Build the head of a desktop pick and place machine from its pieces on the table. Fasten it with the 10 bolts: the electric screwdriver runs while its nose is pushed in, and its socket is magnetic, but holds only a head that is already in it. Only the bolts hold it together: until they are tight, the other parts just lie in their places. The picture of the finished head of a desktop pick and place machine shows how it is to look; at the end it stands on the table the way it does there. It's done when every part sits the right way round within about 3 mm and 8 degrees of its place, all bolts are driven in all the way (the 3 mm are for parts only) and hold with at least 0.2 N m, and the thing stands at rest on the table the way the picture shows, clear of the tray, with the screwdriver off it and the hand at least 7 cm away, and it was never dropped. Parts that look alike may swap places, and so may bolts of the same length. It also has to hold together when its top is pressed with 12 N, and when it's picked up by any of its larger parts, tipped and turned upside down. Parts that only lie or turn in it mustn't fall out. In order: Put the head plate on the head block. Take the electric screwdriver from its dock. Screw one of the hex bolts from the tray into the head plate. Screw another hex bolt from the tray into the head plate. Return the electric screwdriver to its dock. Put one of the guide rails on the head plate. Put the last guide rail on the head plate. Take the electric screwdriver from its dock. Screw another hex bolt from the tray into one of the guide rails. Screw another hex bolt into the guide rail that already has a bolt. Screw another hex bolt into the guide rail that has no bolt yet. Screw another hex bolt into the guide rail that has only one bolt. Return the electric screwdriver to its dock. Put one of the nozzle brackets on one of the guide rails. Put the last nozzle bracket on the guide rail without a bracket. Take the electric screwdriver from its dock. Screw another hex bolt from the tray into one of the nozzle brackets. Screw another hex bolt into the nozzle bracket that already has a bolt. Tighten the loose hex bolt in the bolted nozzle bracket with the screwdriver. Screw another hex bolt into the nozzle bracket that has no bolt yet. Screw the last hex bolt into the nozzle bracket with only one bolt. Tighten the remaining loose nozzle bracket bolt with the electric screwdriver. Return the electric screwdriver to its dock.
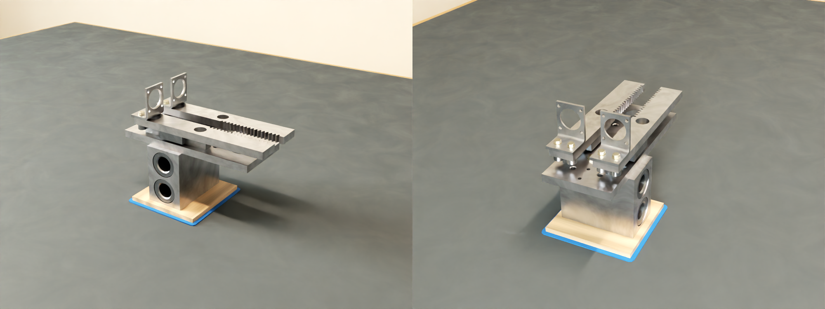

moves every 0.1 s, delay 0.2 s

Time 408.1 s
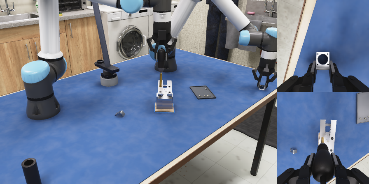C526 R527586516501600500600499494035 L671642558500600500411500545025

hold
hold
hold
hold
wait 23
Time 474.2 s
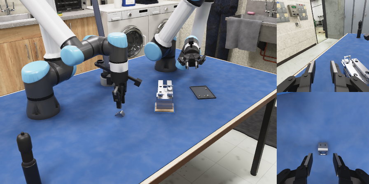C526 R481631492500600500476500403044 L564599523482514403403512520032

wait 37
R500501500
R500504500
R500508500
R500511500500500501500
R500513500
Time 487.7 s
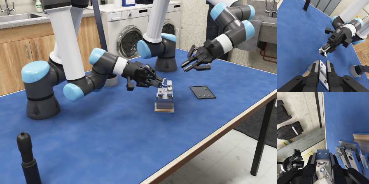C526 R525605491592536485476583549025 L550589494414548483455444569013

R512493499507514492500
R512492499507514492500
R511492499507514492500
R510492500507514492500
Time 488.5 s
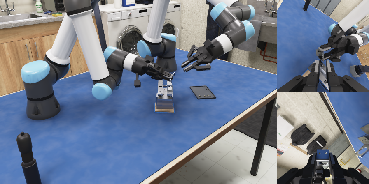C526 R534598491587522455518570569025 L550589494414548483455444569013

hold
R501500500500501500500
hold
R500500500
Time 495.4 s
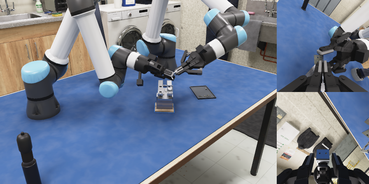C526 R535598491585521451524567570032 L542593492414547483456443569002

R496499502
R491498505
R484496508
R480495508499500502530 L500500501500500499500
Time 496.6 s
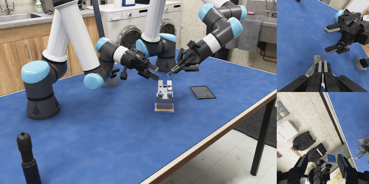C526 R518594487578530446506583555062 L539592494422563493458457580002

R483498482491500515500 L491503505496510487500
R482498482491499515500 L492504505496511486500
R483498482492499516500 L492505505496511486500
R483498481493499516500 L492505505496511487500
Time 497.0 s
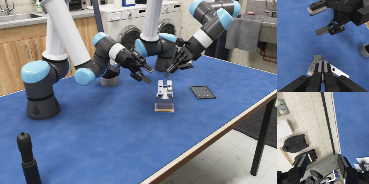C526 R510594479571539441486589542062 L535593497436577501465470588002

R482498481493498516500 L492505505496510487500
R482498481493498516500 L492505505496510487500
R483498482494498516500 L492505505496511487500
R482497481495497517500 L492507505496511487500
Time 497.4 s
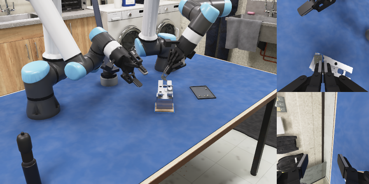C526 R503593471562548438463588531062 L531596499453588505475481595002

R481498481495497517500 L494508504496510487500
R481498481495497517500 L495508503496510487500
R481497480496496517500 L495509503496511487500
R481497480497495517500 L495509503496511487500
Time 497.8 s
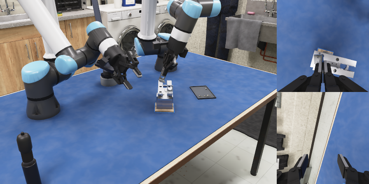C526 R495592462552557436441578521062 L528599501471596506488490599002

R480497480497495517500 L495509503496511487500
R481497481498495516500 L496509503496510488500
R481497480499494516500 L496512502497507491500
R480497479499494516500 L496513501498505494500
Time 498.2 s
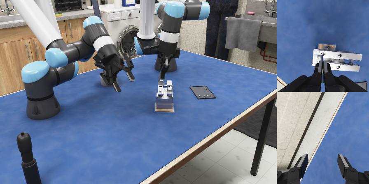C526 R486591453542565437422561512062 L526603502491600503504497600002

R479497479499494516500 L498513501499503496500
R479497478500493516500 L500511501
R479497478501493516500 L501509500
R479497478502492516500 L500506500
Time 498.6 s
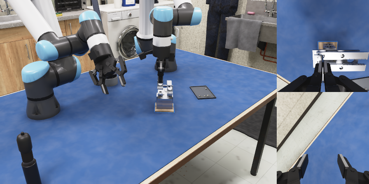C526 R478590444531573440409541502062 L525608502500600501510499599002

R479497478503491515500
R479497478503491515500
R478497477504491515500 L500500500
R477497476504490514500
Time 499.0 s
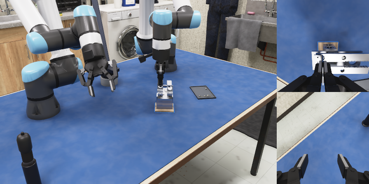C526 R468589434521581446402519491062 L525611503500600501510499599002

R477497476505489513500
R477497477506489513500
R477496476507489512500
R477496475507489511500
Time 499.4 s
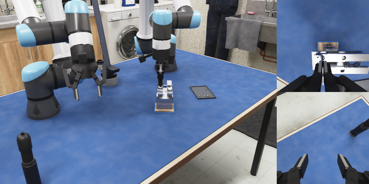C526 R458588424511588454403499475062 L525611503500600501510499599002

R477497475507488510500
R477497475508488509500
R477497475508488508500
R477497476508487507500
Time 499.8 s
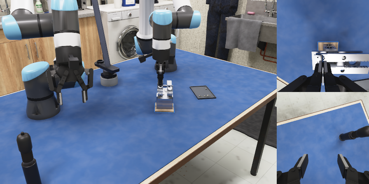C526 R448586413504594466411488457062 L525611503500600501510499599002

R476497475509487507500
R475496473510486505500
R475497474510486504500
R475497474509486503500
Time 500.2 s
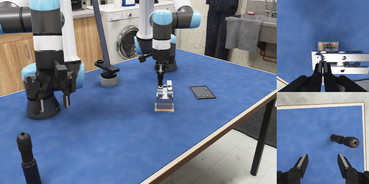C526 R437585402499598479423487438062 L525611503500600501510499599002

R476498474509487501500
R479498477509488500500
R482501481507490500500
R488503487504494500500
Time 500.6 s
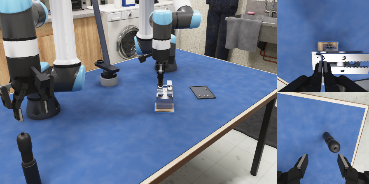C526 R427584390500600494438495422062 L525611503500600501510499599002

R495506493502497500500
R498507497
R500505500500500501500
R500503500
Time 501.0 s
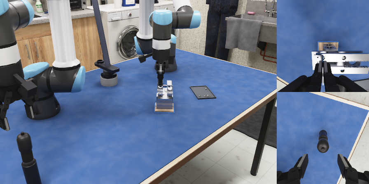C526 R422586386501600500445500417062 L525611502500600501510499599002

hold
hold
hold
hold
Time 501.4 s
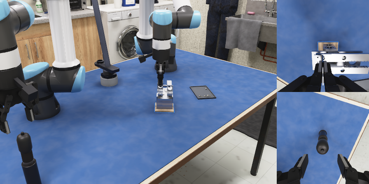C526 R422587386500600500445500417062 L525611503500600501510499599002

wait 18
L500501500
L501502500499500501500
L501503501
L501502501
hold
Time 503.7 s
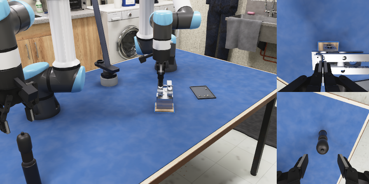C526 R422587386500600500445500417062 L525611503499600500510500599002

L500501500
hold
L500502500
L500503500
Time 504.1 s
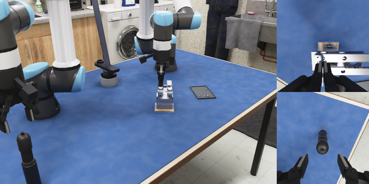C526 R422587386500600500445500417062 L525612503499600500510500599002

hold
L500501500
hold
hold
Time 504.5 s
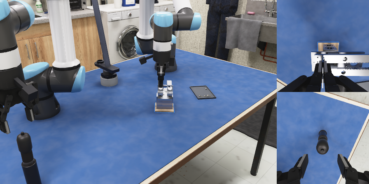C526 R422587386500600500445500417062 L525613503499600500510500599002

hold
hold
hold
hold
hold
hold
hold
L500501500
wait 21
L500501500500500500514
L500501500500500500507
hold
hold
hold
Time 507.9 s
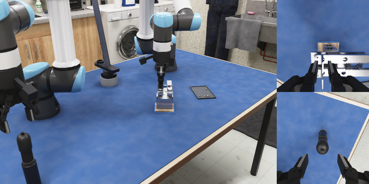C526 R422587386500600500445500417062 L525613503499600500510500599020

hold
hold
hold
hold
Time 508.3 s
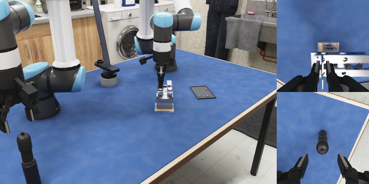C526 R422587386500600500445500417062 L525613503499600500510500599013

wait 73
R500501500 L500499500
R500503500 L500496500
R500507500 L500493500
R500513501 L501489500
R500519501 L505488502500501500496
R500523500 L513488506
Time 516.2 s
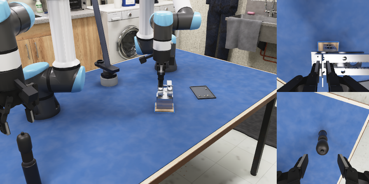C526 R422589386500600500445500417062 L525611503499600500510500599013

R500525500 L522492511500502500500
R500524500 L532497516501504500500
R500521500 L539502519501505500500
R500514500 L541507519500505500500
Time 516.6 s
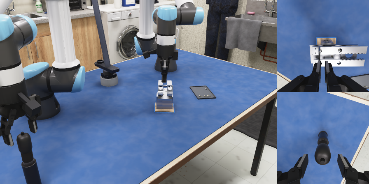C526 R422599386500600500445500417062 L533607506499600500513501599008

R500508501 L542510520500505499500
L541512520500504499500
R500500500500500500460 L540513519501504499500
R500500500500500500460 L540514519501505499500
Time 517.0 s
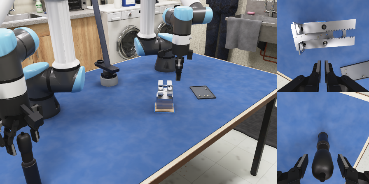C526 R422605386500600500445500417062 L551610515499600500520501598008

R500500500500500500460 L540514519500505499500
R500500500500500500460 L539514518500505499500
L539516519500505499500
L536518518501504499500
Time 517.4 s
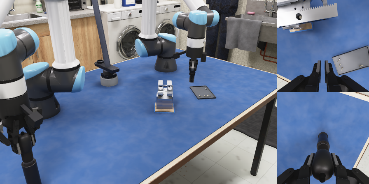C526 R422605386500600500445500417035 L569616523499600500527500596008

L536519517501504499500
L534521516500504499500
L530522514500504499500
L522521510500503499500
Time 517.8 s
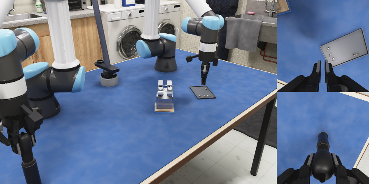C526 R422605386500600500445500417035 L585624531499600500534500594008

L513518507
L506515503
L502512500
L500508500
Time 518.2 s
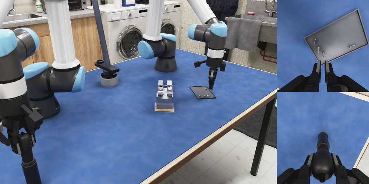C526 R422605386500600500445500417035 L594633535499600500537500593008

L499505500
L500502500
hold
hold
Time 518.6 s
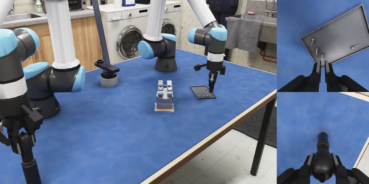C526 R422605386500600500445500417035 L594636535500600500537500593008

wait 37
L500501500
L500504500
L500507500
L500510500
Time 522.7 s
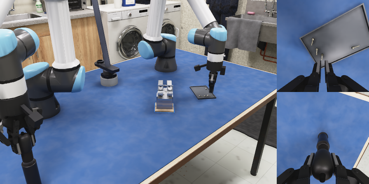C526 R422605386500600500445500417035 L594637535500600500537500593008

L500511500500499500500
L500509500
L500505500
hold
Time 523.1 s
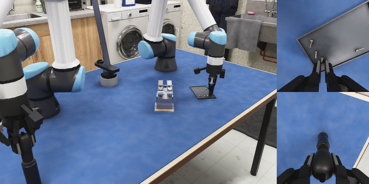C526 R422605386500600500445500417035 L594641535500600500536500593008

hold
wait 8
L501501501
L501501502
hold
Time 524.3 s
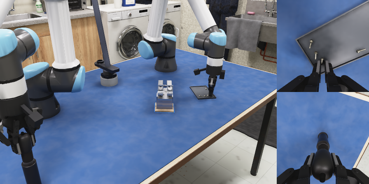C526 R422605386500600500445500417035 L594641535500600500536500593008

L500501501
hold
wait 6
L500501500500500500497
hold
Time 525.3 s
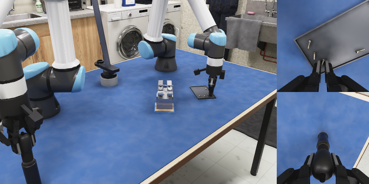C526 R422605386500600500445500417035 L594642536500600500536500593008

hold
hold
hold
hold
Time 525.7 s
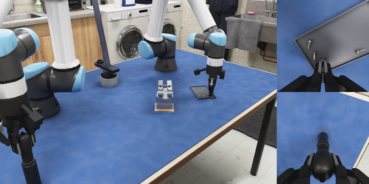C526 R422605386500600500445500417035 L594642536500600500536500593002

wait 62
R500500500 L500500500
R500495500 L500498500
R500489500 L500495500
R500477500 L500489500
R500467499 L500484499500500501500
R500460499 L499482498501499505500
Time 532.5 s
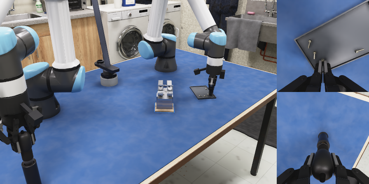C526 R422602386500600500445500417035 L594640536500600500536500593002

R500458500 L498482497502498508500
R500459500 L496483496503498512500
R500462500 L496485495504498515500
R503467501500499500500 L496486494504497517500
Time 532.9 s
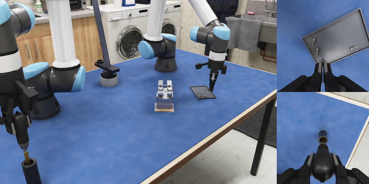C526 R422584386500600500445500417035 L593633535492600502534501594002

R506473504500498500500 L495486494504497517500
R514481512501494500500 L495486494504497517500
R522486520501491500500 L495486494504497518500
R530489527500488500500 L495486495504497518500
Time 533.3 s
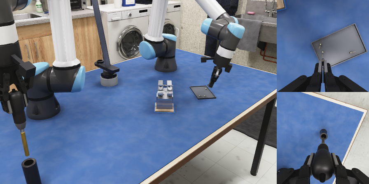C526 R424571387500600499447499415035 L591626533468595507530503595002

R536492532500486500500 L495486495504497518500
R538494534500485500500 L496485494503497518500
R538494535500485499500 L496486494503497518500
R538493535500485499500 L495486494504497518500
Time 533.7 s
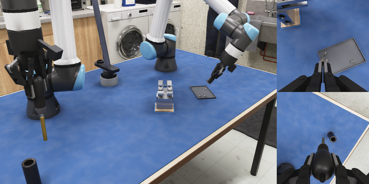C526 R438567400499600500464499407035 L589620530445583510525505597002

R538494534501485499500 L495486494504497518500
R538494533501485500500 L496485494504497518500
R539493534501485500500 L496485494504497518500
R538493534500485499500 L496486494504497518500
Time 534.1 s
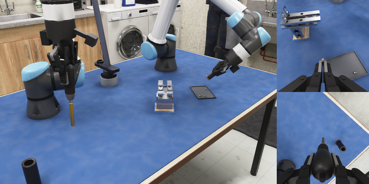C526 R455565415499600499486499401035 L587613528426566510519506598002

R538493534500485499500 L496486494504497518500
R538493534501485499500 L496486494504497518500
R538494534501485499500 L496486494504497518500
R539494534501485499500 L496486494504497518500
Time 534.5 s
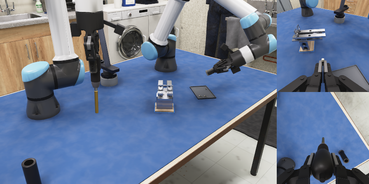C526 R472562430499600499509499400035 L585607525411545510513504599002

R539494534501485499500 L496486494504497517500
R538494534500485499500 L494490495503497514500
R538494533500485499500 L492494496502498510500
R539493533501485500500 L490498499501499506500
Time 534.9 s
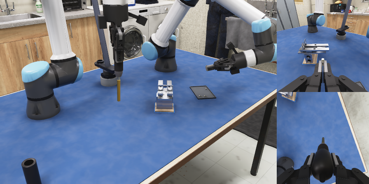C526 R488560445500600499531500405035 L583600523403522508508501600002

R539494534501485500500 L490500500500500503500
R537494533501486499500 L492501501
R537494533501486499500 L495501501500500501500
R538494533501485499500 L498500500
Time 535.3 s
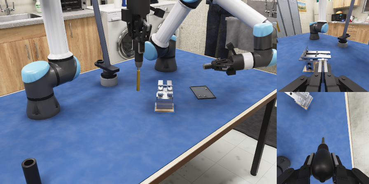C526 R505557460499600499552500415035 L579599522401515507507500600002

R538494534500485499500 L499500500
R537494533500485499500
R538494533501485500500
R539494533501485500500
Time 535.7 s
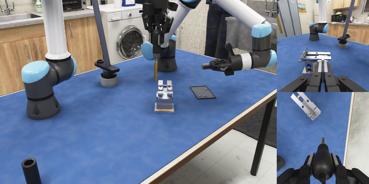C526 R522554475500600499570499429035 L578600522401514507507500600002

R539494533501485499500
R539494533501485499500
R539494533500485500500
R539494534500485500500
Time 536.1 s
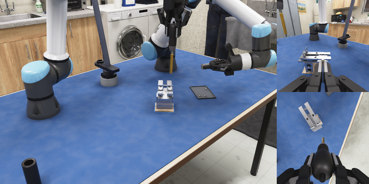C526 R538552490500600500584500446035 L578600522401514507507500600002

R538494534501485499500
R537495533501486499500
R537494533500485500500
R537494532500485500500
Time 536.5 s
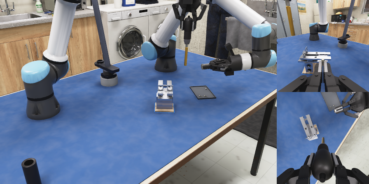C526 R555549505500600500594500467035 L578600522401514507507500600002

R535495530501487500500
R529499526501489500500
R520502519500492500500
R511504509500496500500
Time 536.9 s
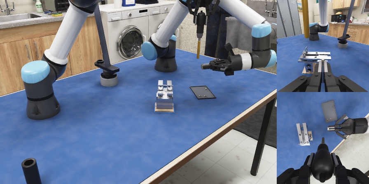C526 R571547519500600500599500488035 L578600522401514507507500600002

R505506503
R501505500
R500503500501500499500
hold
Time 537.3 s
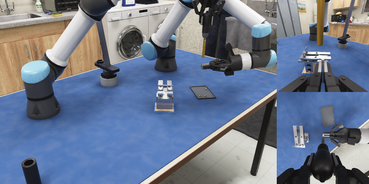C526 R575549523500600500600500494035 L578600522401514507507500600002

hold
hold
hold
hold
